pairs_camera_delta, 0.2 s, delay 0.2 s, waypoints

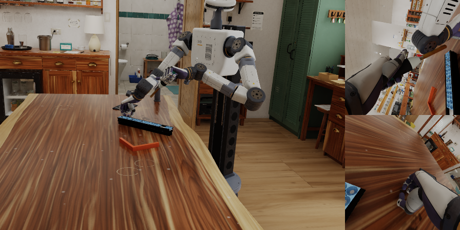R -255 13 1985, -7 95 30, -79 -23 56, 2, tips 18 35 106, 18 59 108, 7 44 74, -10 40 66, -21 39 60. L -46 -154 1780, -51 68 -52, 79 62 3, 0, tips 67 -95 78, 21 -32 80, 6 -26 65, -11 -25 57, -27 -27 51. Base. Camera 574, 5 -96 -28

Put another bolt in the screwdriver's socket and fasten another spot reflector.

R: position x=-1 y=+6 z=+4 grip=+1 thumb thumb_x=+0 thumb_y=+0 thumb_z=+0 index index_x=+1 index_y=-1 index_z=-1 middle middle_x=+0 middle_y=+0 middle_z=+0 ring ring_x=+0 ring_y=+0 ring_z=+0 little little_x=+0 little_y=+0 little_z=+0 | L: position x=+0 y=+0 z=+0 rotation rx=+0.3 ry=+0.0 rz=+0.0 thumb thumb_x=-2 thumb_y=+0 thumb_z=+2 index index_x=+0 index_y=+0 index_z=-3 middle middle_x=+0 middle_y=-4 middle_z=-4 ring ring_x=+0 ring_y=-3 ring_z=-5 little little_x=+1 little_y=+0 little_z=-1 | base forward=+0 left=+0 turn_left=+0.0
